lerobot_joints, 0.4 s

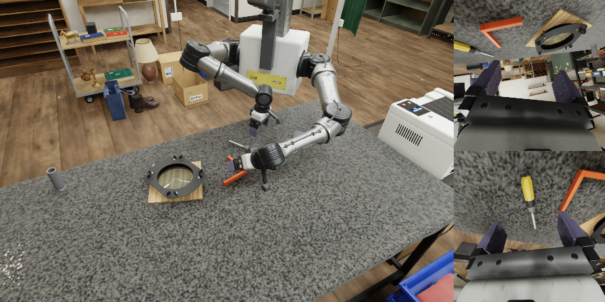R joints 109 2 -112 117 -80 66 28, 333 57 167, -1 -6 -100, 99 -17 0, 94. L joints 83 26 -85 61 127 -77 75, 631 89 195, -23 -66 -71, 75 -58 30, 94. Torso joints 278. Base. Camera 1383 358 942, -70 -31 -65, -41 91 0
{"right_j1.pos": 108.6, "right_j2.pos": 2.2, "right_j3.pos": -112.3, "right_j4.pos": 116.6, "right_j5.pos": -79.8, "right_j6.pos": 65.8, "right_j7.pos": 27.7, "right_grip.pos": 100, "left_j1.pos": 82.6, "left_j2.pos": 25.6, "left_j3.pos": -85.3, "left_j4.pos": 61.3, "left_j5.pos": 127.5, "left_j6.pos": -77.1, "left_j7.pos": 75.0, "left_grip.pos": 100, "t1.pos": 277.6, "forward.pos": 0.0, "left.pos": 0.0, "turn_left.pos": 0.0}

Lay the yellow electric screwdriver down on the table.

{"done": true}
